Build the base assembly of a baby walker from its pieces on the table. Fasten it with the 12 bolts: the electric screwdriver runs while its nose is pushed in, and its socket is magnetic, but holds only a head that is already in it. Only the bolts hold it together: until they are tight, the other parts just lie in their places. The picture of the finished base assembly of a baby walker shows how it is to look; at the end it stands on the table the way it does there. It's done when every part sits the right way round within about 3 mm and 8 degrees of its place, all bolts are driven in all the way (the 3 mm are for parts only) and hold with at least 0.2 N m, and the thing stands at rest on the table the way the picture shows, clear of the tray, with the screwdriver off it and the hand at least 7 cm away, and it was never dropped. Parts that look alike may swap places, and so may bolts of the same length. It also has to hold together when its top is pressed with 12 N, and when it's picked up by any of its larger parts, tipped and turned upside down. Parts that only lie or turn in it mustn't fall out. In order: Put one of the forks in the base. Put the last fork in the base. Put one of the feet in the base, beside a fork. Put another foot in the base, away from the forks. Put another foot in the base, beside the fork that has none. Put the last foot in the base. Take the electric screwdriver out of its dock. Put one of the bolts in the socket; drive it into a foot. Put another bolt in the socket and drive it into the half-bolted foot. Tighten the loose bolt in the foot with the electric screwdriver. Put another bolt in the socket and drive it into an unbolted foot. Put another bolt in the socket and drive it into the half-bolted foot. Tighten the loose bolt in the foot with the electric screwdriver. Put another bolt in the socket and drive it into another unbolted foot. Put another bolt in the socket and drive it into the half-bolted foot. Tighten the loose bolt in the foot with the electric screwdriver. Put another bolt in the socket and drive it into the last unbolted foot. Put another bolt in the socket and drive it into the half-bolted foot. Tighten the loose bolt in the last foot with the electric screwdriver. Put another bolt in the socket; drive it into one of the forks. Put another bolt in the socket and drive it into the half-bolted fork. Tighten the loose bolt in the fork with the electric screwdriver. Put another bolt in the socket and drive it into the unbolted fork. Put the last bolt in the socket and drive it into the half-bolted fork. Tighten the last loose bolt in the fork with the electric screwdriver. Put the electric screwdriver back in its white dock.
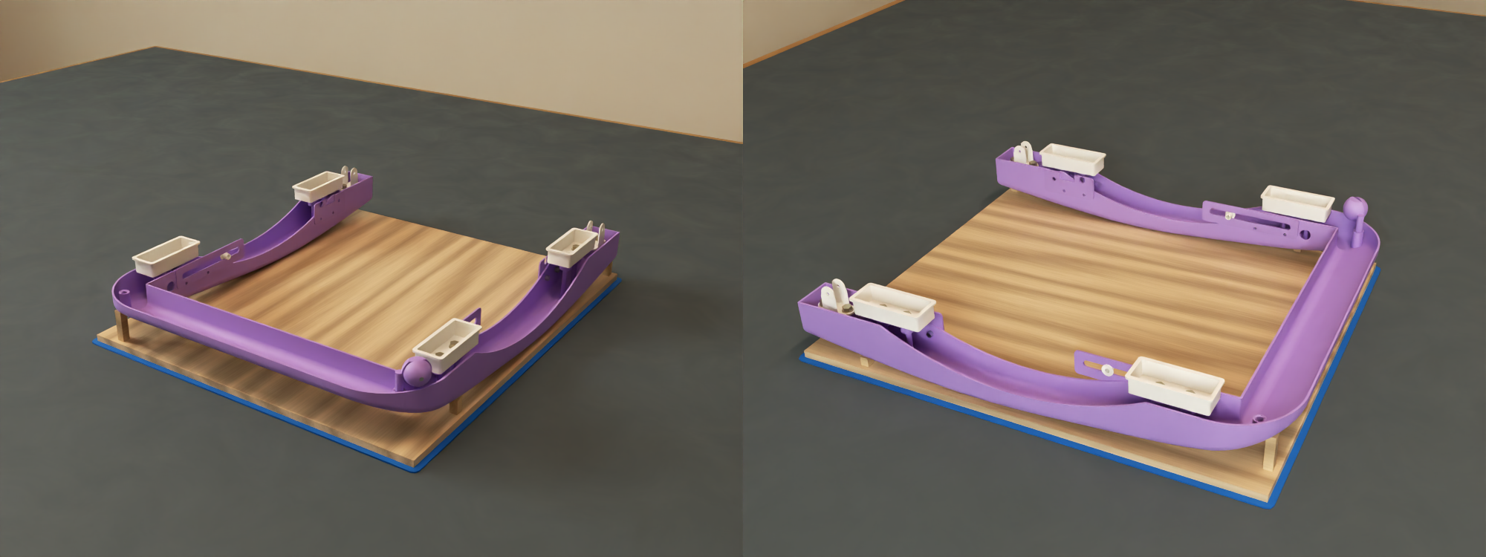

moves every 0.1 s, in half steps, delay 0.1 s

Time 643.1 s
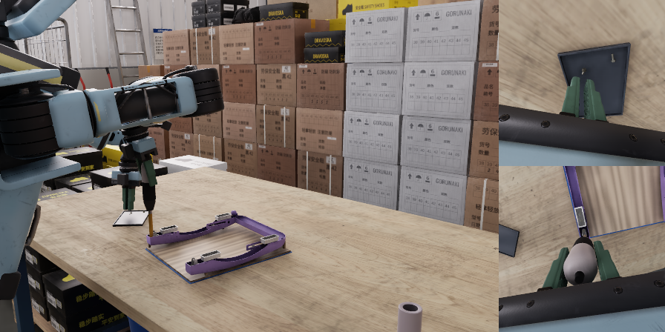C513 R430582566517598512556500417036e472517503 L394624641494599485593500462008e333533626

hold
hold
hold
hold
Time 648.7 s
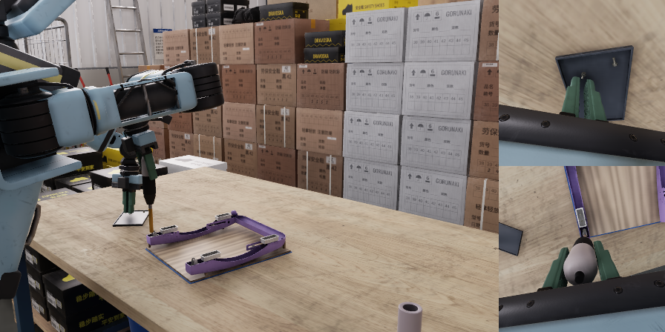C513 R431577567517598512556500417036e472514502 L393628641494599485593500462008e335534625

R518496513 L500506500
R512506508
R503512503 L499504498500500500492
R500514500
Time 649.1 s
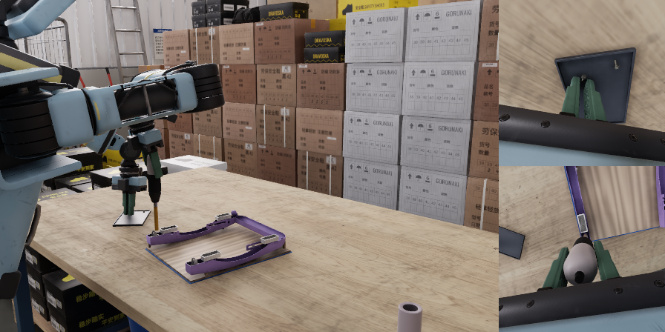C513 R434578568517598512556500417036e472515502 L394629641494599485593500463002e335535625

R499514498
R500510500
R500506500
R500502500
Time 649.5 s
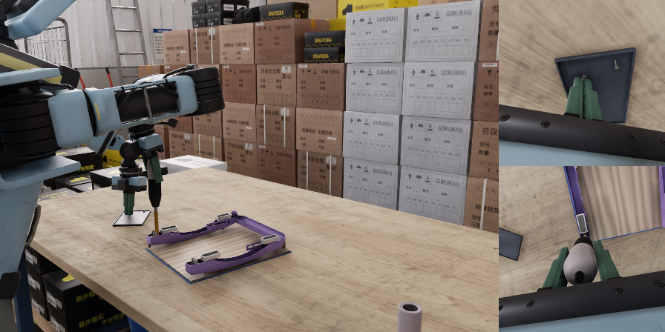C513 R434580568517598512556500417036e472517502 L394629641494599485593500463001e335535625

R500502500
hold
hold
hold
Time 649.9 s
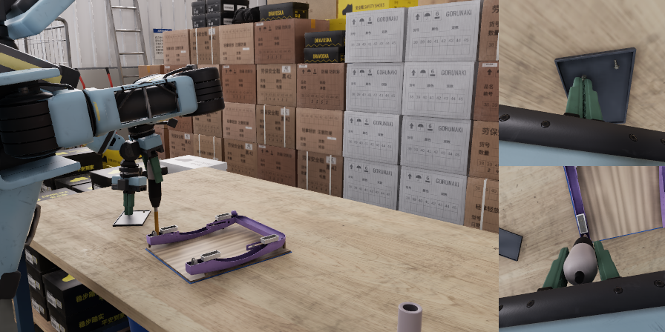C513 R434580568517598512556500417036e472517502 L394629641494599485593500463001e335535625

hold
hold
hold
hold
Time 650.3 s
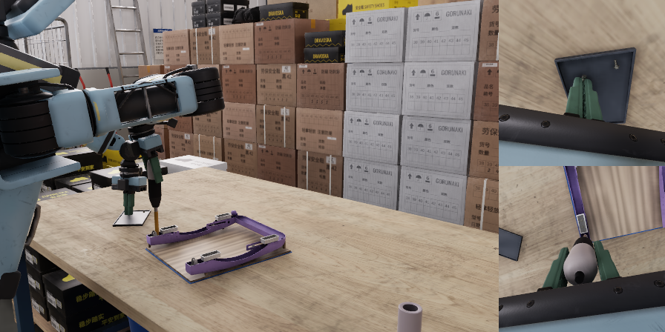C513 R434580568517598512556500417036e472517502 L394629641494599485593500463001e335535625

R502502499
R504502500
R504500500
hold
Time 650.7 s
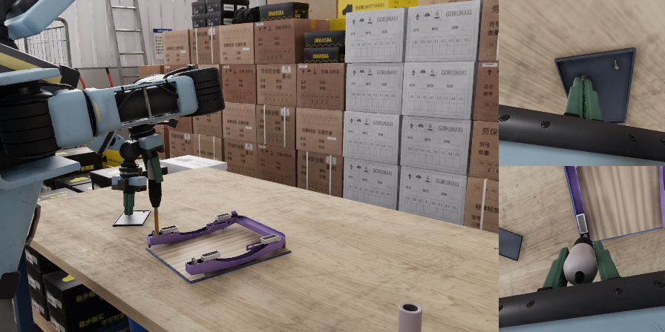C513 R434580568517598512556500417036e472517502 L394629641494599485593500463001e335535625

hold
R500500500
hold
hold
